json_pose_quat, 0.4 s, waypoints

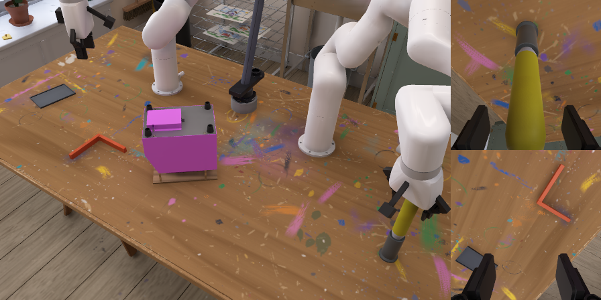R 406 -334 331, 0 1 -100, 87 50 0, 60. L 369 669 213, -28 11 -95, -34 -94 -1, 70. Camera 1132 648 928, -63 -41 -66, -55 84 1
{"right": {"position": [0.406, -0.334, 0.331], "rotation": [0.003, -0.502, -0.865, -0.003], "gripper": 0.060}, "left": {"position": [0.369, 0.669, 0.213], "rotation": [0.032, -0.974, 0.170, 0.147], "gripper": 0.070}}

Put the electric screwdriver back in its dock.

{"right": {"position": [0.406, -0.333, 0.331]}, "left": {"position": [0.370, 0.668, 0.238]}}
